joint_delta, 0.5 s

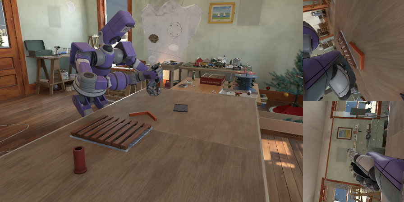R joints 101 32 -87 113 136 56 40, 584 59 1067, 35 79 51, 93 -33 -13, 0, tips 66 95 79, 21 34 77, 5 29 64, -11 28 61. L joints 66 46 -41 123 55 -45 -84, 550 61 867, 91 -18 -38, 29 93 23, 0, tips 18 -41 107, 19 -51 108, 7 -45 63, -10 -43 56. Torso joints 321. Base. Camera 1390 -1004 1237, -62 73 -29, 76 65 2

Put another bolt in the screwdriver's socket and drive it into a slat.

R501501500501503500498500t498501500i500500496m500502497r500501498 L489477511525414465567500t503484487i501507498m500500500r500500500
